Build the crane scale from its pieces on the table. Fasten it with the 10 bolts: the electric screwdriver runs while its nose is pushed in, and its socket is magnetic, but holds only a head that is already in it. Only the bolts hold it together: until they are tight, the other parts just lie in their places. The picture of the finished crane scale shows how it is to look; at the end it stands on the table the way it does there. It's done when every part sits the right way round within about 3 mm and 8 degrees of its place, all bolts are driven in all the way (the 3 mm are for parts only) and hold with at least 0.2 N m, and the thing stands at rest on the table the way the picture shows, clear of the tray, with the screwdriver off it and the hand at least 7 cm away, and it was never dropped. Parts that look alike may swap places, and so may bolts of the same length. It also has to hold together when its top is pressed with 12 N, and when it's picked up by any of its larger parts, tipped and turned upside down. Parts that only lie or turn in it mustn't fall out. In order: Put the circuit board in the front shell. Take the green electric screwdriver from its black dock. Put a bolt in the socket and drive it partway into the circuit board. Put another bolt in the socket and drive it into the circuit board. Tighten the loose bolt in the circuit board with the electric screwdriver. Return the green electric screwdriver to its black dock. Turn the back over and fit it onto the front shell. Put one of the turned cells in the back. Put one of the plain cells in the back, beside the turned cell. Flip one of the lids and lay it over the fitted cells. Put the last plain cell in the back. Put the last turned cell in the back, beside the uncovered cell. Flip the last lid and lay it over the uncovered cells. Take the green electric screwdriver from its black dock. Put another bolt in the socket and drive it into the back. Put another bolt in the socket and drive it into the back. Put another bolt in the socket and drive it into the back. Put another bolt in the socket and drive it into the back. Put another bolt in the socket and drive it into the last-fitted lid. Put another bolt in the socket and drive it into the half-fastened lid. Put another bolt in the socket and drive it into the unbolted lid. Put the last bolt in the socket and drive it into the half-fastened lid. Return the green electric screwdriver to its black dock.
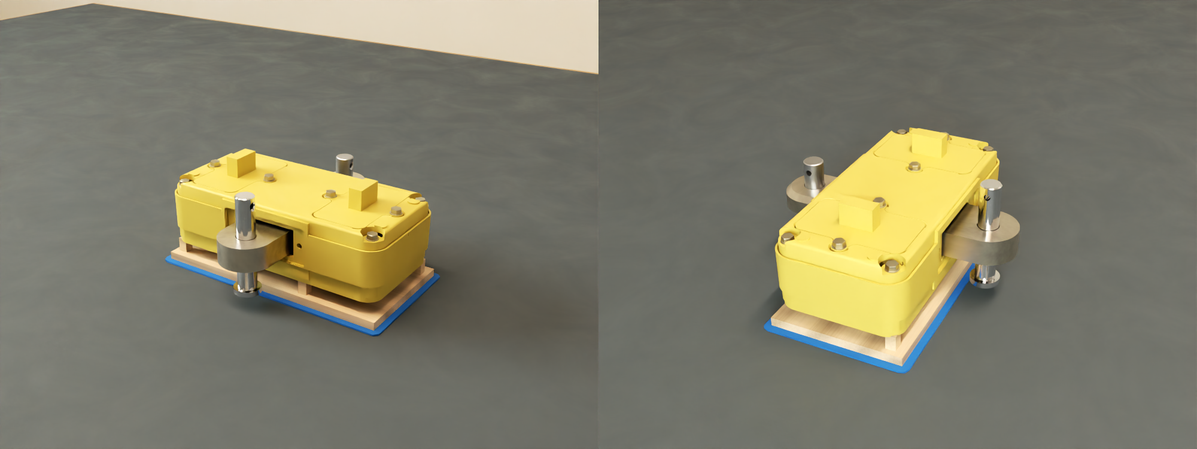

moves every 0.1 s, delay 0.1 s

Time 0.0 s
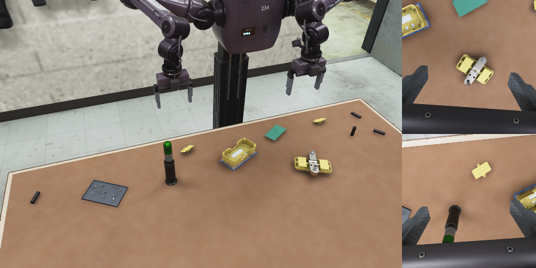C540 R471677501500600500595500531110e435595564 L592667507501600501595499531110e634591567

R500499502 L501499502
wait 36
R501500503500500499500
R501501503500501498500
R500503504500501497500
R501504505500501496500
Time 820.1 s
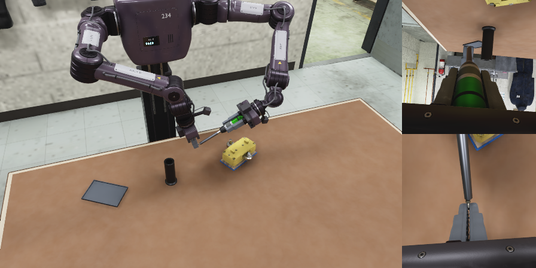C540 R491720488524597508531501405002e405623481 L520703497414544473530501405029e578623583

L494500500
L494500499
L494501499
L493501499
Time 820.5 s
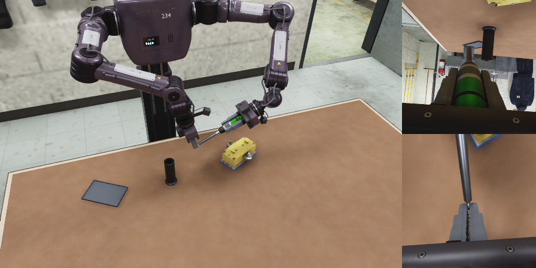C540 R491720488523597508531501405002e406623481 L519704497414544473530501405029e578624582

L493501499
L494501499
hold
R503496502500499498500
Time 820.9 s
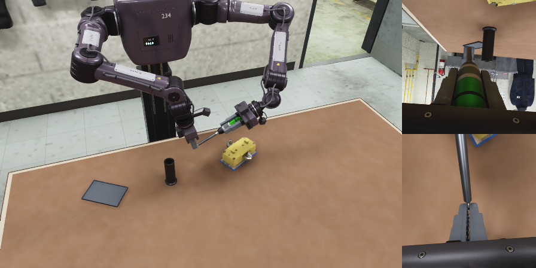C540 R490720488522597508530501405002e406623481 L518704496414544473530501405029e578624581

hold
hold
R502497503
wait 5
R502498502500500498515
R502498502500500498507 L498498501
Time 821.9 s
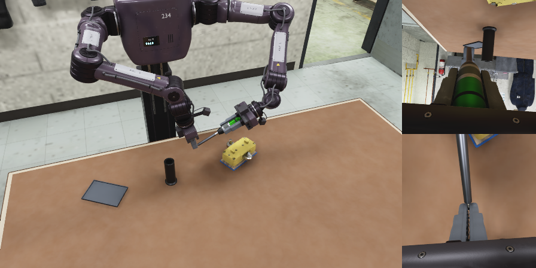C540 R490720488523597507531500405002e406623481 L517704496414544473530501405029e578624581

L501497503
L501496503
L501497502
R499499501
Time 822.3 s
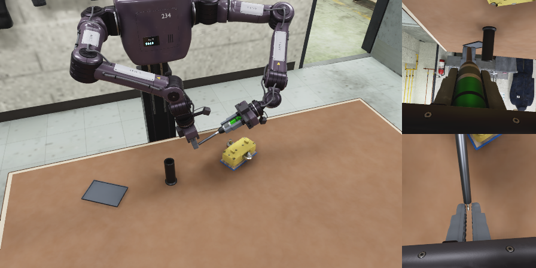C540 R491720488524597507531500405008e405623481 L518704497414544473530501405029e578624582

hold
hold
hold
hold
hold
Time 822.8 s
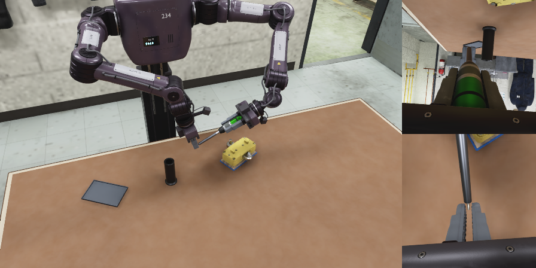C540 R491720488524597508531500405008e405623481 L519704497414544473530501405029e578624582

hold
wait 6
L499498501
L503496502
L508493504
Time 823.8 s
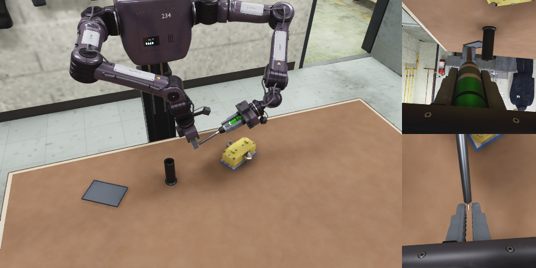C540 R491720488524597508531500405008e405624481 L519703497414544473530501405029e578624582

L514490506501500496500
L517486507503500490500
R491497499502508501500 L519484508506500482500
R480495496504518502500 L519483509508500474500
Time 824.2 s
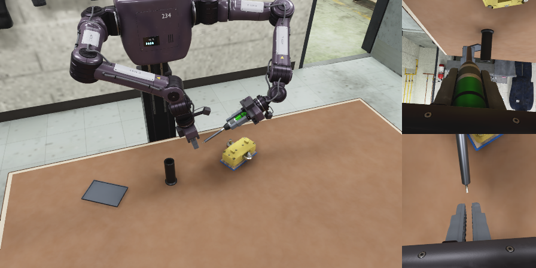C540 R491720488524597508531500405008e405623481 L525700499418550474531500405029e578621586

R470494492505527502500 L520484509509500470500
R464492490506533503500 L520486510510501469500
R462492490507536503500 L522489510511501470500
R463493490508537503500 L524492509510500469500
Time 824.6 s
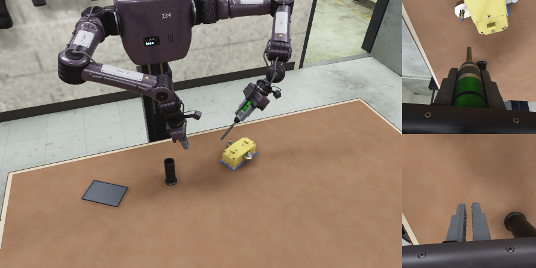C540 R480717485523597506493508401008e393624480 L534694503446582483531500405029e578613588

R463493490508537503500 L524495509509500470500
R463491489507537503500e469497506 L523496510509500471500
R463492488507537503500 L517501508507500478500
R463492487507537502500 L508506504504500489500
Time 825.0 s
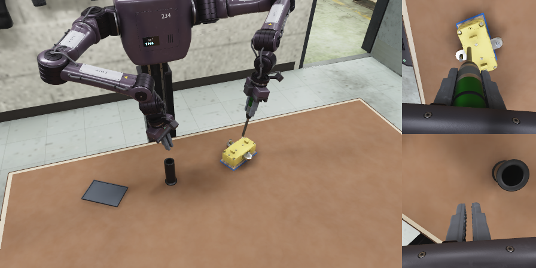C540 R464714480522598504440517421008e378625483 L545692507487599496531500405029e576606578

R463493488506537502500 L502507502502500496500
R463494487506537502500
R464494486506537502500
R463494486506536502500
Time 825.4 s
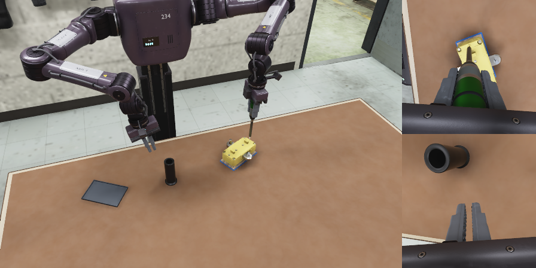C540 R448711474521598502407520468008e363625488 L547694508497600500531501405029e575605574

R463494485506536502500e478496513 L499499501
R464494485506537501500
R465493484506537501500
R464493485506537501500
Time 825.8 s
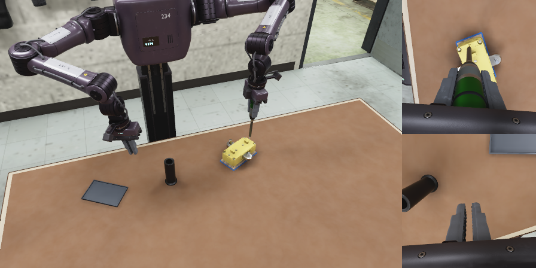C540 R432708467519598500405518524008e352624494 L547694508497600500531501405029e575605574

R464493486506537501500
R464492486505537501500
R464492486505537501500e487495512
R465493486505537500500 Le499496497
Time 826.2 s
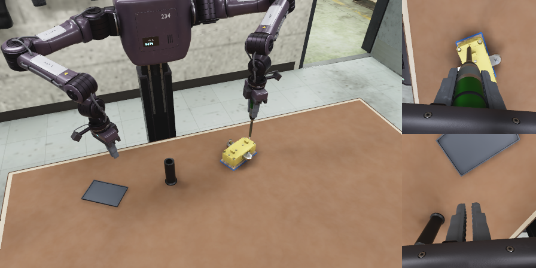C540 R416705460517599498433513573008e344623501 L547694508497600500531501405029e575605574

R465493486504537500500
R465494486504537500500
R466495486504536500500
R469494487504534500500
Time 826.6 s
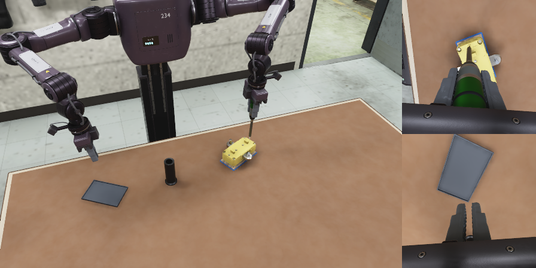C540 R401703453516599496484507598008e338621507 L547694508497600500531501405029e575604573

R472495489504529500500
R477497491503523500500
R484498494502516500500
R491498497501510500500
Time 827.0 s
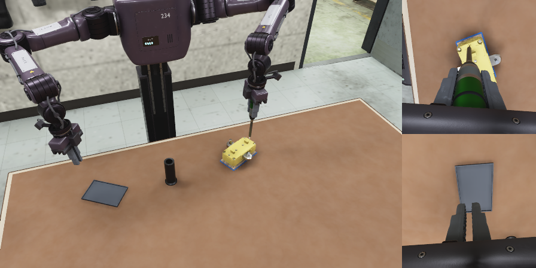C540 R388701448514599495528501596008e336621510 L547694508497600500531501405029e575604573

R497498499500505500500
R499499500
R500499501
hold
